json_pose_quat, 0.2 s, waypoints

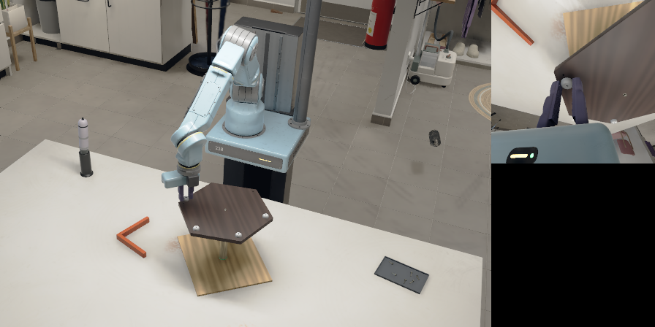R 612 31 228, 0 0 -100, -71 71 0, 18. Base. Camera 1853 623 1266, -79 -27 -56, -36 93 6
{"arm": {"position": [0.612, 0.031, 0.228], "rotation": [0.000, 0.384, -0.924, 0.000], "gripper": 0.018}, "base": [0.000, 0.000, 0.000]}

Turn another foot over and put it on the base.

{"arm": {"position": [0.612, 0.031, 0.221], "gripper": 0.014}}
